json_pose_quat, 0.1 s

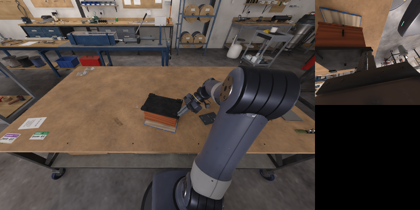R 431 15 209, -15 61 -78, -98 -22 2, 6. Base. Head 0 45. Camera 22 153 698, 70 0 -71, 0 -100 0
{"arm": {"position": [0.431, 0.015, 0.209], "rotation": [0.201, -0.735, 0.592, 0.263], "gripper": 0.006}, "base": [0.000, 0.000, 0.000], "head": [-0.001, 0.792]}

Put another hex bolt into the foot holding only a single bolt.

{"arm": {"position": [0.431, 0.015, 0.208], "gripper": 0.021}}
